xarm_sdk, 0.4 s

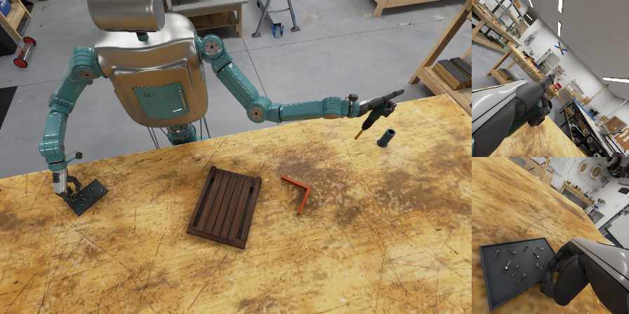R 430 -420 10, 4 15 -99, 96 -28 0, 2, tips 17 34 107, 18 60 108, 6 44 74. L 474 847 323, 77 63 0, 63 -77 0, 0, tips 66 -95 80, 21 -33 73, 4 -31 70. Base. Camera 965 223 961, -54 6 -84, 14 99 -3
right.set_servo_cartesian([430.0, -419.9, 9.7, -180.0, -8.7, 73.9])
right.set_gripper_position(21)
right.move_thumb(17.5, 34.5, 106.5)
right.move_index(18.3, 59.9, 108.0)
right.move_middle(6.5, 43.8, 74.2)
left.set_servo_cartesian([474.0, 847.4, 323.4, 11.8, -90.0, -152.6])
left.set_gripper_position(0)
left.move_thumb(65.6, -95.0, 79.8)
left.move_index(21.1, -33.1, 72.8)
left.move_middle(4.4, -30.6, 70.4)
base.move(0.0, 0.0, 0.0)

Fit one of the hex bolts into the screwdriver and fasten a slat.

right.set_servo_cartesian([433.9, -411.0, 7.6, -180.1, -8.2, 74.4])
right.set_gripper_position(22)
right.move_thumb(17.4, 34.5, 106.5)
right.move_index(18.2, 59.4, 108.2)
right.move_middle(6.5, 43.9, 74.4)
left.set_servo_cartesian([474.0, 847.4, 324.2, 179.5, -89.7, 39.8])
left.move_thumb(64.5, -96.1, 80.1)
left.move_index(22.2, -35.5, 63.2)
left.move_middle(5.4, -34.9, 59.7)
